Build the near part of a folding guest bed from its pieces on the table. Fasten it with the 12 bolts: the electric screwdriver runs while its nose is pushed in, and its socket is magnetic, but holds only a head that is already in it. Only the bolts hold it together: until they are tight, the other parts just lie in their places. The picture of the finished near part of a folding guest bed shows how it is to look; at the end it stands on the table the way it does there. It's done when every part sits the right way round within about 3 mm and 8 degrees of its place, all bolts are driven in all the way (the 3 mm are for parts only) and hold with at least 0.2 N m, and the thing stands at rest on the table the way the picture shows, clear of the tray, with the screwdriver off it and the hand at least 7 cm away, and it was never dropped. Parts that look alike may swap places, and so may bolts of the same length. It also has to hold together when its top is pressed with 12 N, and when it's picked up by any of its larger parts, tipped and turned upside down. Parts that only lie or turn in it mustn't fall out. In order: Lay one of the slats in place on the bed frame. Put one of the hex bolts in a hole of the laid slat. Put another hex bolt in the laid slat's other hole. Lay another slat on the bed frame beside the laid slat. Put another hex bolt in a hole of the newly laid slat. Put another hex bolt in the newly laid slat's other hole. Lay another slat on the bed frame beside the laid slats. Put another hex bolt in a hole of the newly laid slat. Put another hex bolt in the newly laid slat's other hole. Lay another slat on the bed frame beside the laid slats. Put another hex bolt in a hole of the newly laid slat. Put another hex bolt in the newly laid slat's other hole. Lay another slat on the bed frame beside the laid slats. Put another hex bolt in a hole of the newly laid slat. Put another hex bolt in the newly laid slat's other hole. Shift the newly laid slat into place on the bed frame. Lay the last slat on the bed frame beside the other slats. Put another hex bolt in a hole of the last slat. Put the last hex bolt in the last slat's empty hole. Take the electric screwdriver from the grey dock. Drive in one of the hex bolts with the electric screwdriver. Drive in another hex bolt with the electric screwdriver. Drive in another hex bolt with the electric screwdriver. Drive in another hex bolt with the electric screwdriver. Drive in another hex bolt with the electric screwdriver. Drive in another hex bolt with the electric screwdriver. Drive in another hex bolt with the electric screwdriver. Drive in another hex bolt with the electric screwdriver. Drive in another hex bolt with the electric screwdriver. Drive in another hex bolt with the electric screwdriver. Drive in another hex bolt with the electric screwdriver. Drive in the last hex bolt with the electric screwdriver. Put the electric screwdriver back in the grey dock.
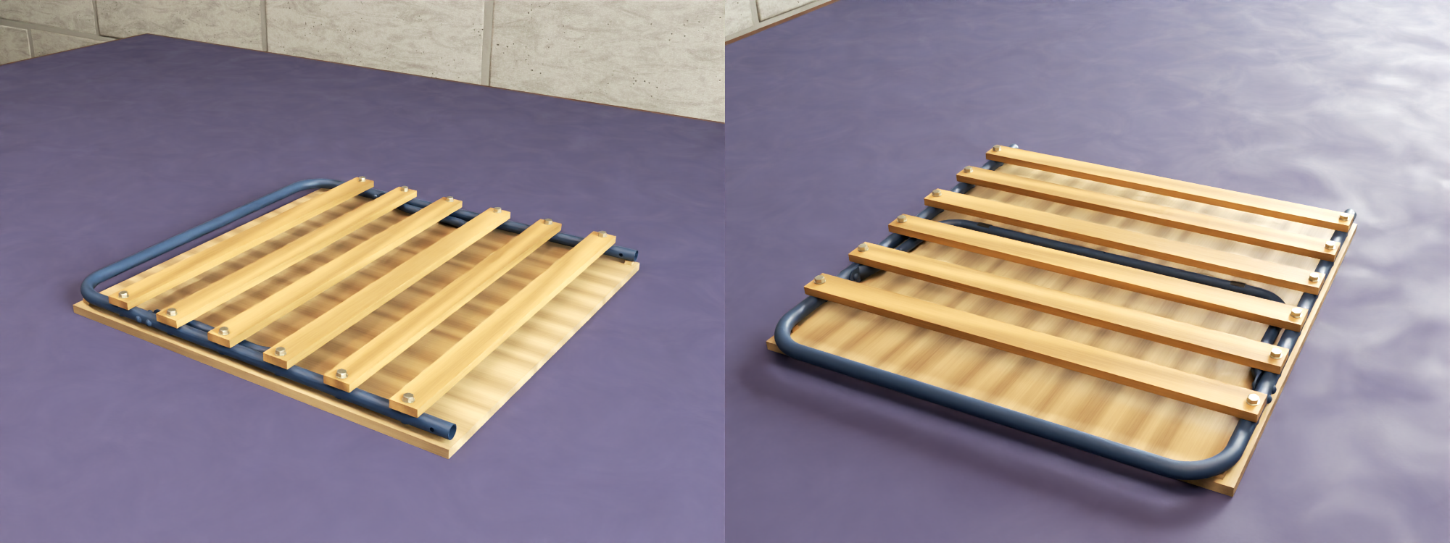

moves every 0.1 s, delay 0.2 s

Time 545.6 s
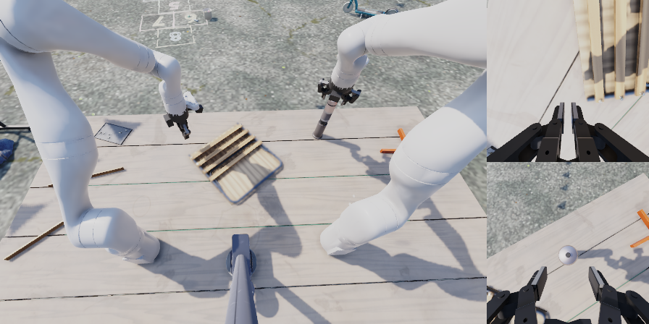C558 R583644404518590539589501455063e576530309 L433683393498600500550501413010e408548344

L445501512501510501500
L445501512502510501500
L446502512503510501500
L446503514503511501500
L447504514503512501500
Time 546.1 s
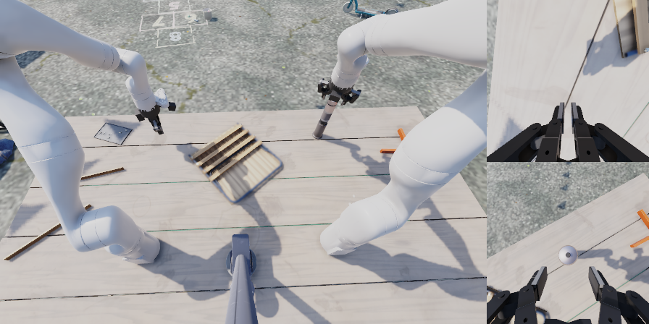C558 R583644404518590539589501455063e576530309 L404683399498600502534503406010e391550342

L447505513502512501500
L448507513502513501500
L448507514503514501500e462517496
L449510513503514501500
L453512512503513501500
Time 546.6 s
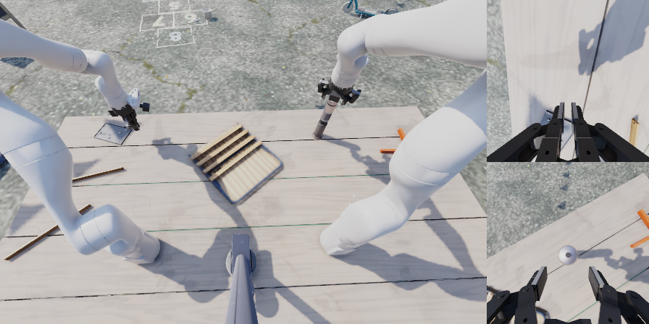C558 R583644404518590539589501455063e576530309 L376686407498600507511508401010e373557341

L463515510502511501500
L470517506502508502500
L484515504502505501500
L493512501
L499506501
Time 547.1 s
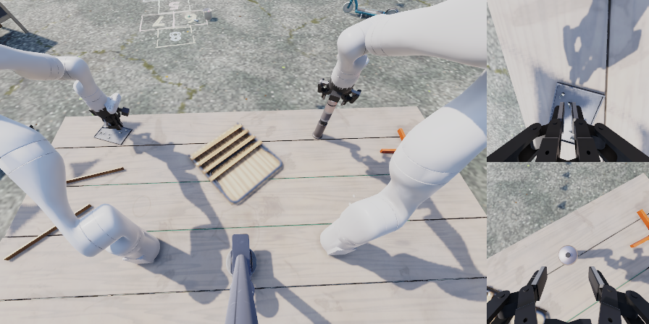C558 R583644404518590539589501455063e576530309 L356693412498599512491511401010e359566341

L500502500
hold
hold
hold
hold
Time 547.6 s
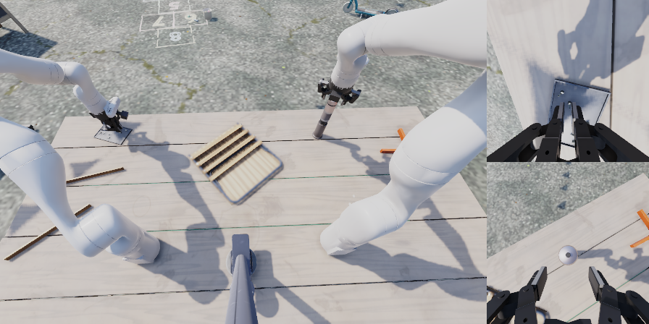C558 R583644404518590539589501455063e576530309 L355696412498599512490512401010e359567341

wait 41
L500503500501500500500
L500507499502501498500
L500511498502501497500
L500511498502501497500
L502508500
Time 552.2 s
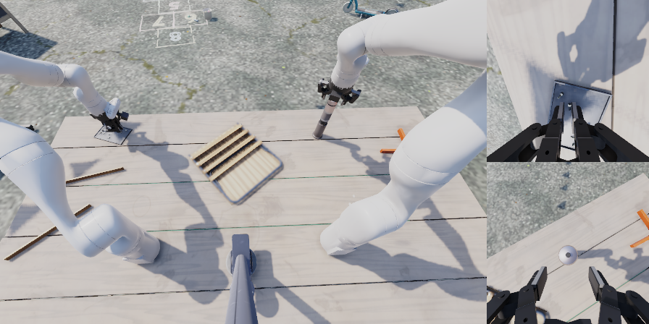C558 R583644404518590539589501455063e576530309 L355698412500599514490514402010e357568341

L499506500
L498504500
L499503500
hold
L500502500500500500496
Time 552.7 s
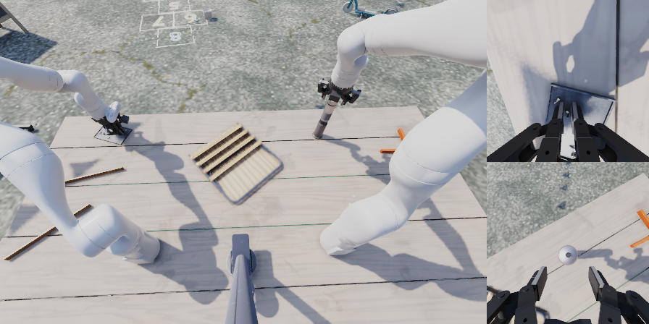C558 R583644404518590539589501455063e576530309 L355701412502599515490516402010e355570341

hold
hold
hold
hold
L500501500500500500497
hold
